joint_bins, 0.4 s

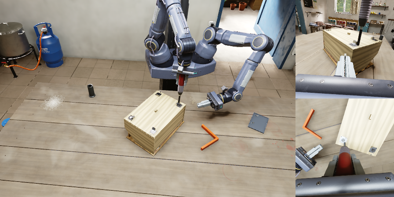R joints -54 32 -47 103 5 59 33, 428 -124 309, -1 1 -100, -42 -91 0, 32. L joints 18 68 10 97 70 56 18, 469 -10 158, 8 -98 -16, -100 -9 1, 2. Torso joints 590. Base. Camera 1309 -475 1033, -73 14 -67, 18 98 1

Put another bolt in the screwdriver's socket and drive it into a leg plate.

126 126 127 126 126 132 129 50 128 128 128 128 128 128 128 0 128 128 128 128
